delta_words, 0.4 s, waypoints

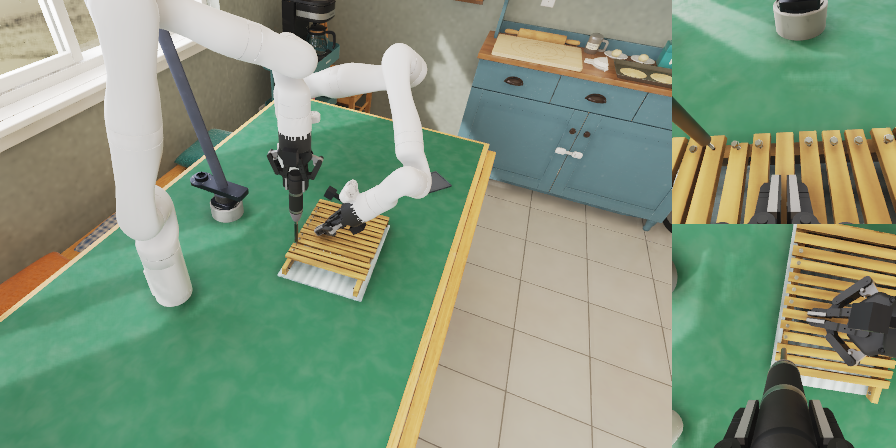R -67 621 829, 0 100 -1, 99 0 -17, 36. L 5 817 870, -69 70 17, 33 10 94, 4. Camera 889, 4 67 74, 100 -5 0

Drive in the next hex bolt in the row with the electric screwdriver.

R right 1 down 2 tipaway 0 close 10 L down 5 away 1 tipright 1 open 4
